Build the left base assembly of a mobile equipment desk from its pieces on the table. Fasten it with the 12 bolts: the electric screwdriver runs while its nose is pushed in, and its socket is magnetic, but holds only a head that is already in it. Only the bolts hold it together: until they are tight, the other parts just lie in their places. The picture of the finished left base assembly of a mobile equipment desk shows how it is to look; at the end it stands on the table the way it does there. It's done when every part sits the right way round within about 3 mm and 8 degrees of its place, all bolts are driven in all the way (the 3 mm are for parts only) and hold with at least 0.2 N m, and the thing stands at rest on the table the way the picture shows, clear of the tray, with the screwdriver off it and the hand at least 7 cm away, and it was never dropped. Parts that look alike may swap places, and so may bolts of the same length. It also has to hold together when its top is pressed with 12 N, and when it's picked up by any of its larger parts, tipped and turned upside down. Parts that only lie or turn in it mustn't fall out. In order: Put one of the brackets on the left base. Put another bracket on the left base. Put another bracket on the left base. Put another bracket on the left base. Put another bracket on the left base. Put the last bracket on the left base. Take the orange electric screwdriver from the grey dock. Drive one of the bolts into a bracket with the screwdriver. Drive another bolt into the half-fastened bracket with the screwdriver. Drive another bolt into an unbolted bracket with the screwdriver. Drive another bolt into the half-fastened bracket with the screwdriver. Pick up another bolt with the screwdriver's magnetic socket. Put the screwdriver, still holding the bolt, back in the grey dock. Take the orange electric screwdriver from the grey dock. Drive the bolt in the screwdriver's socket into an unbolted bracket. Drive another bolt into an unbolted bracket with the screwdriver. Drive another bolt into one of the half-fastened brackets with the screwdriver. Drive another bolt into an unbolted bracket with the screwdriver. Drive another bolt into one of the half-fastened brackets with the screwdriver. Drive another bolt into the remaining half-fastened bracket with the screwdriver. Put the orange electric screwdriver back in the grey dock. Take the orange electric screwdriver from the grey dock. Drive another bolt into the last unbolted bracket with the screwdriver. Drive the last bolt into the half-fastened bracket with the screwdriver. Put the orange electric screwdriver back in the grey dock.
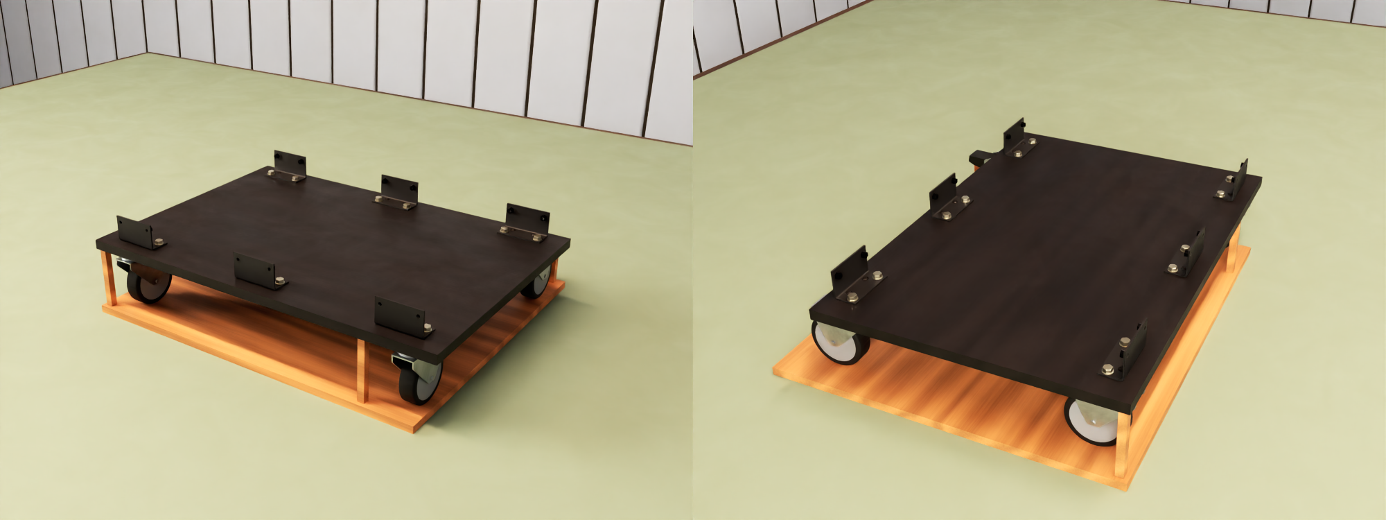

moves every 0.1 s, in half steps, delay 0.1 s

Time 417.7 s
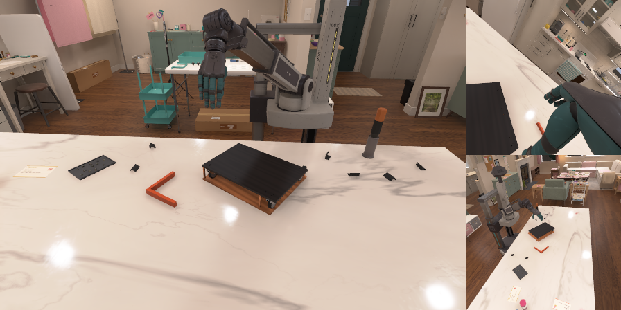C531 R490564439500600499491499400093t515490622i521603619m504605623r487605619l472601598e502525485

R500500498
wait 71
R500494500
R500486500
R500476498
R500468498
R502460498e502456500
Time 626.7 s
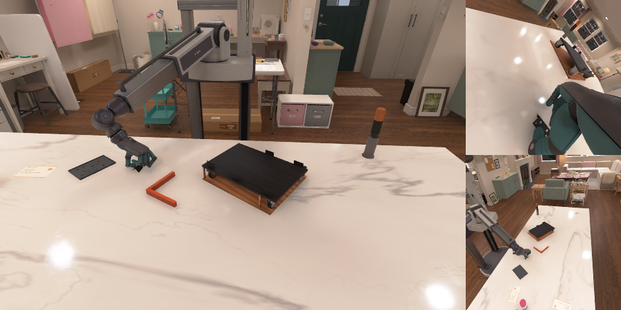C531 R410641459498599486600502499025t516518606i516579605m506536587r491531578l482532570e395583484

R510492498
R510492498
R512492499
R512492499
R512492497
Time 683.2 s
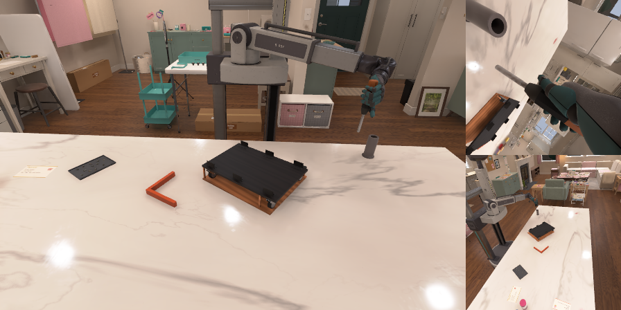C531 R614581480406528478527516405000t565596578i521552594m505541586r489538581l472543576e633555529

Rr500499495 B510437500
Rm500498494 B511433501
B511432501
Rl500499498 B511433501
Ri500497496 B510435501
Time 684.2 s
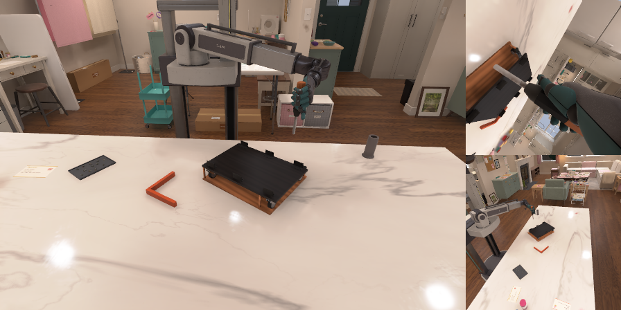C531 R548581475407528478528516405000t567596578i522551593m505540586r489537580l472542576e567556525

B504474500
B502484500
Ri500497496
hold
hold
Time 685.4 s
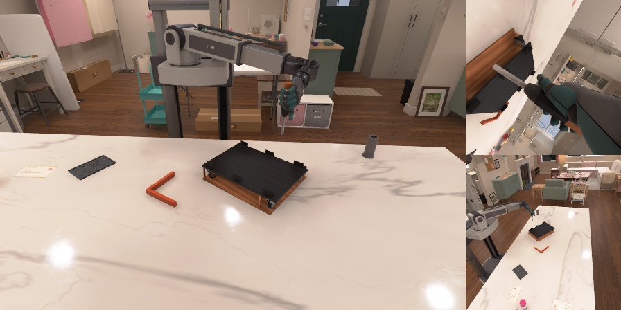C531 R539581474407528478528516405000t567595578i522550593m505539585r489537580l472542575e555555524

Ri500497496
hold
R493498497m500498494
R481496496
R459494491503502495500
R432492481510506490500i500497496
R409494471517510484500m500498493
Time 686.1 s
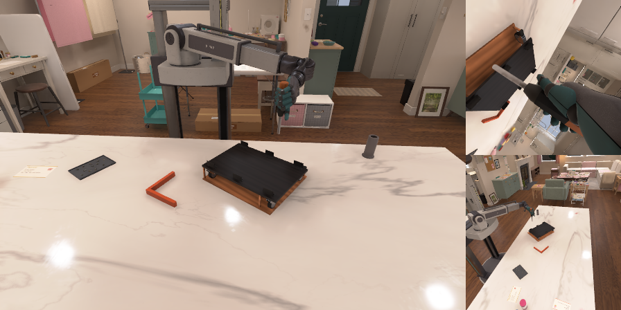C531 R533581473407530479527517405000t568595578i522549592m505539585r489536580l472542575e551554523

R401496469516512482500
R399498470514512480500
R398502468512510483500i500497495
R396506466512508483500
R392510465511508483500r500499495
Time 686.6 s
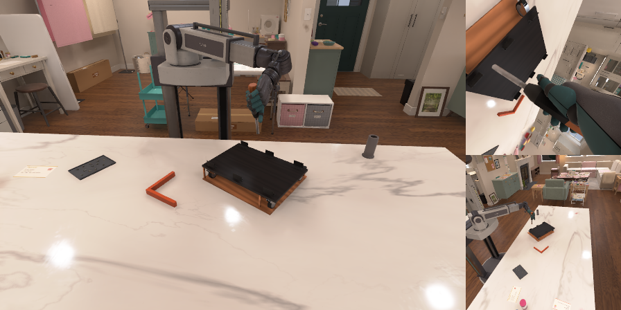C531 R506581465411546494521527406000t568595578i522549592m505538585r489536580l472542575e527546512

R392512469509508486500
R392512477509506486500
R389512482509506486500
R387512483509508486500
R387512481509508486500
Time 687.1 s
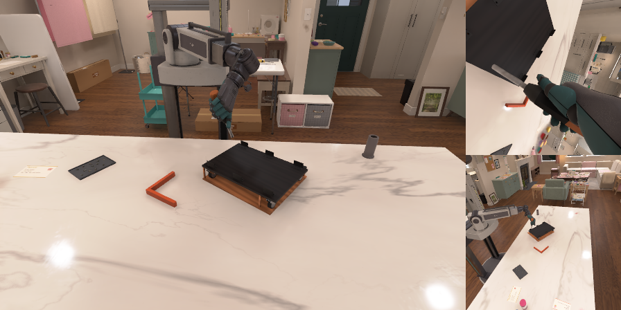C531 R476586459418557505518533407000t568595578i522549592m505538585r489536580l472542575e499543503

R386516479509506486500
R386518477507506486500
R390518476507506486500
R390520478507506486500
R395520479507508486500
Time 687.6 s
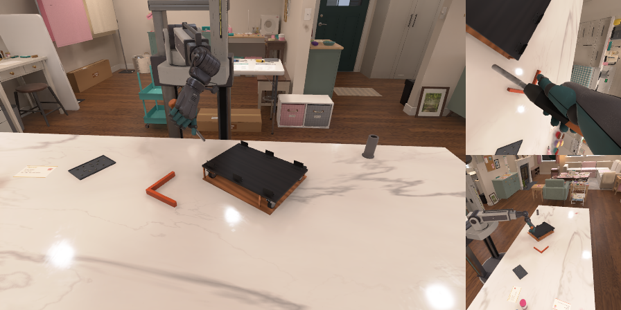C531 R446591453427566515516539409000t568595578i522549592m505538585r489536580l472542575e471543494

R395518481505508487500
R391518482505506487500
R389518482507506484500
R391518480507506484500
R391518480505506487500i500497496r500499495
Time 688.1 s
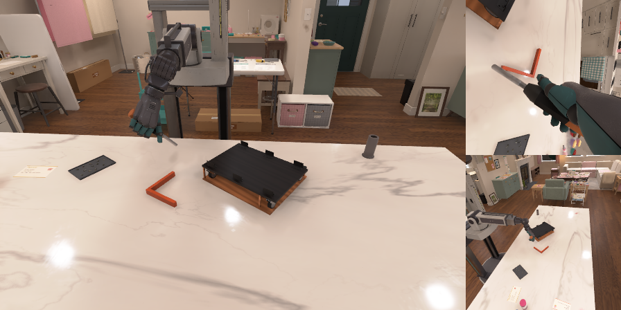C531 R417597449437574525516543411000t568595578i522548592m505538585r489536580l472542575e443544486

R394520483505508487500
R392522486505508485500
R395524487505508485500i500497495l500499498
R395526487507508484500
R392526486506508482500r500499495
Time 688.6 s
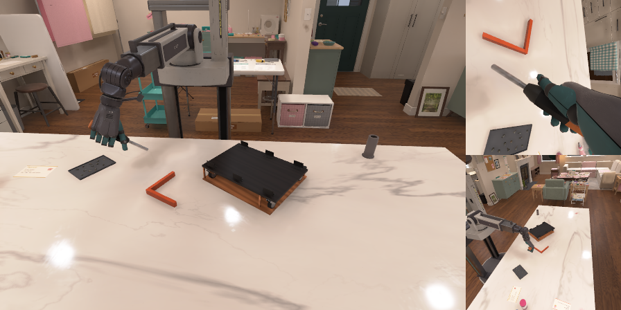C531 R388604445450580534515546413000t567595578i522548591m505538584r489536579l472542575e414547477

R394528485504508483500
R396530487504508483500
R395532489506508480500m500499494r500499495
R395534489505510478500
R399538490505510478500i500497496
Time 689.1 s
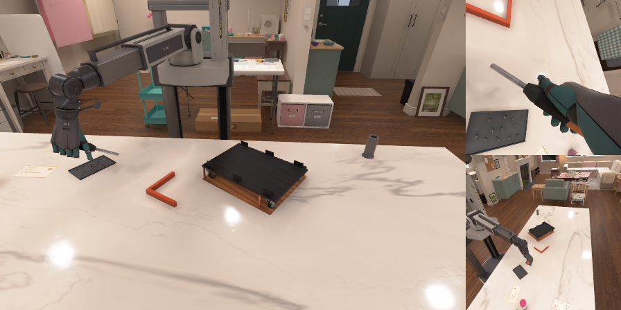C531 R360613442468585542517549414000t565596578i521547590m505537584r489535579l472542575e382552467

R410538492505510478500
R425536497506510480500m500499494r500499495
R442528499503508485500i500497495
R461518499500504492500
R477510497
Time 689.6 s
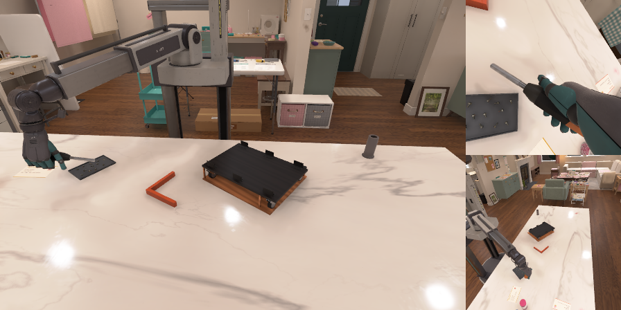C531 R340623441487587548518550415000t565596578i521546590m505537584r489535579l472542575e352561461

R487506499m500499494r500499495
R496502499
hold
Rm500499494
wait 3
Rr500499494
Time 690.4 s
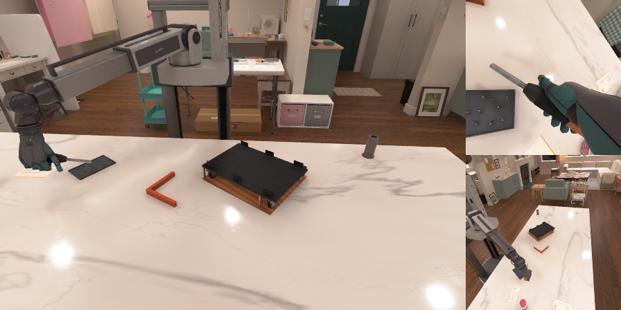C531 R337624441487587548518550415000t565597578i521546590m505537583r489535578l472541575e349562460

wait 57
R500496500
R497496505500504500500
R494496512500506498500
R494496520498512498500
R496496528498518500500
R497498531498520500500
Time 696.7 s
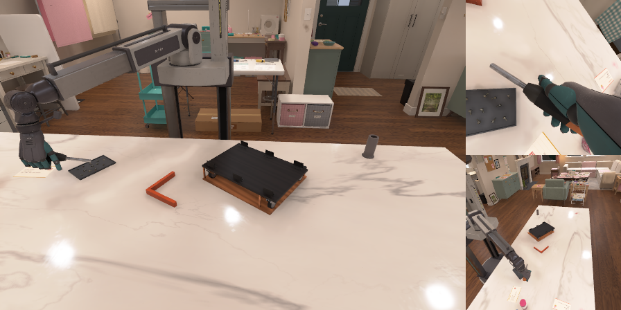C531 R336624443490587548514549414000t565597578i521546590m505537583r489535578l472541575e348562463

R498498535498522500500
R498498544498528502500
R496498554498534502500
R498500562498538502500
R499504566497538503500
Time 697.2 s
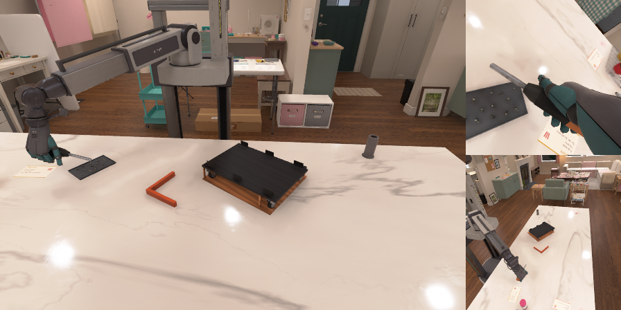C531 R336624455500588548491548412000t565597578i521546590m505537583r489535578l472541575e349562475

R503506565497538503500
R506506564498538502500
R512510561498538502500m500499494
R513514558498538502500
R515514556498538502500
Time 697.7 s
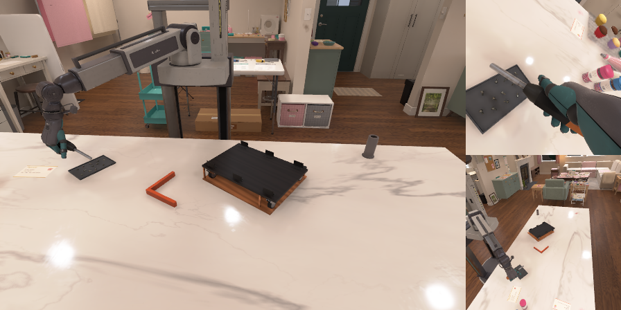C531 R337626473515589542459545420000t564597578i521546590m505537583r489535578l472541575e353563494

R518514553499538504500
R521516548501536504500
R521516548500536502500
R524512544499538504500
R529512538501538504500
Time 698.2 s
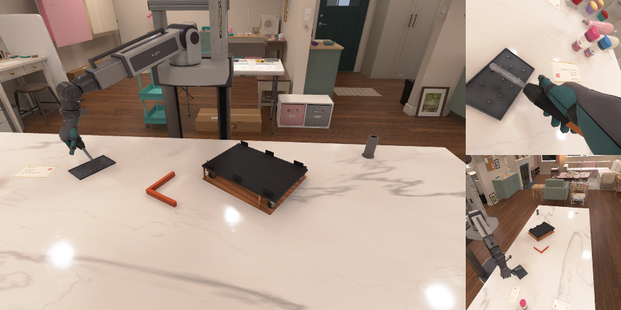C531 R342631487527590534433542439000t564597578i521546590m505536583r489534578l472541575e361567508

R532514534501536504500
R531516528501532504500
R520512516500520502500
R506508507
hold
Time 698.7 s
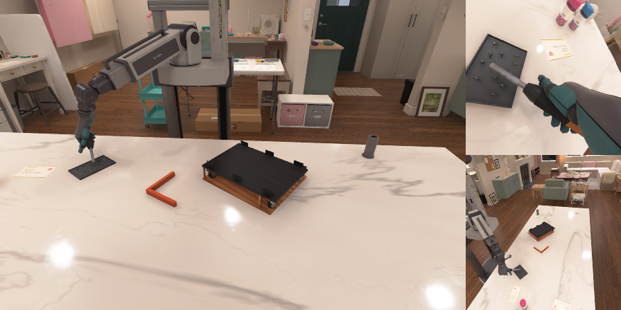C531 R350635496533591524416540463000t564597578i521546590m505536583r489534578l472541574e371570515

hold
R500498498500500500500
hold
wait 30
R509504496500504500500
R523510493498512500500
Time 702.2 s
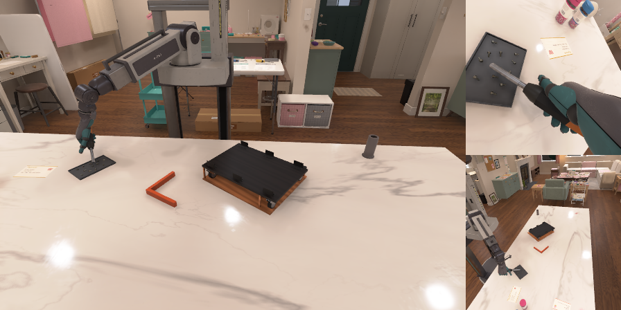C531 R350635496533591524416540463000t564597578i521546589m505536583r489534578l472541574e371570515

R531514491498516502500
R532516489500514502500
R524512486500510500500
R511506487
R503500487
